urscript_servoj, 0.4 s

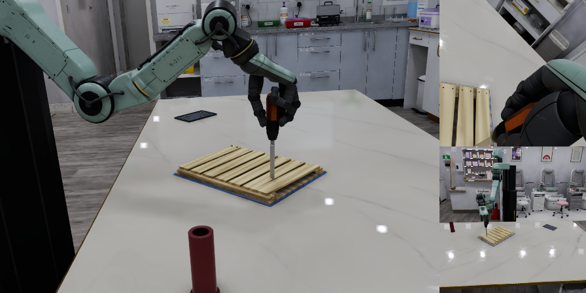R joints -45 35 90 17 -93 -24, 496 520 176, 0 -1 -100, 27 96 -1, 19, tips 20 37 148, 31 73 149, 7 77 149, -14 51 67. Torso joints 593. Base. Camera 1287 -96 445, -82 48 -32, 52 85 -5
servoj([-0.7813, 0.6184, 1.5770, 0.2961, -1.6221, -0.4134])
rq_move(213)
set_thumb([0.020, 0.037, 0.148])
set_index([0.031, 0.073, 0.149])
set_middle([0.007, 0.077, 0.149])
set_ring([-0.014, 0.051, 0.067])
set_torso([0.593])
set_base([0.000, 0.000, 0.0000])

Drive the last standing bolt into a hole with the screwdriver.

rq_move(246)
set_thumb([0.021, 0.074, 0.132])
set_index([0.028, 0.056, 0.143])
set_middle([0.007, 0.055, 0.139])
set_base([0.000, 0.000, 0.0004])
